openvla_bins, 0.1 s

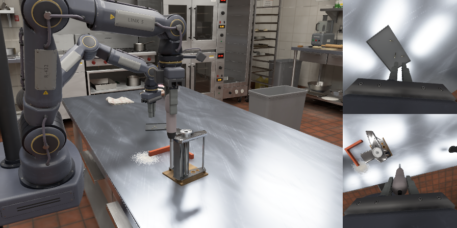R -1 -17 867, 1 96 29, 29 27 -92, 35. L -99 4 1521, 0 96 29, -53 25 -81, 10. Base. Camera 529, 0 -96 -30

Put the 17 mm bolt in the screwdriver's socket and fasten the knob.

128 128 128 128 128 128 58 132 134 131 130 134 130 23 128 128 128
